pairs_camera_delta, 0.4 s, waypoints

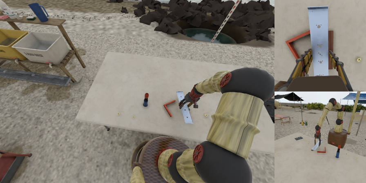R 426 129 934, 1 53 85, 100 -4 2, 61. Base. Camera 946, 0 -53 -85

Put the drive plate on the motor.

position x=+45 y=+15 z=-4 rotation rx=+0.0 ry=-0.1 rz=+0.0 grip=-6 | base forward=+0 left=+0 turn_left=+0.0
